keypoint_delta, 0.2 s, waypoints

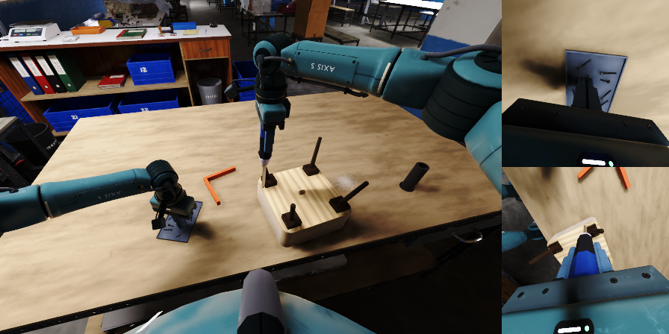R 41 321 435, 0 100 1, -13 -1 99, 31. L -213 562 348, 0 100 0, -96 0 27, 2. Base. Head 2 43. Camera 577, 0 68 73, 100 0 0

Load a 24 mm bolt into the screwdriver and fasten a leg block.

R500499500496501531504501469 L500501500496500501505500498 B500500500 E501500
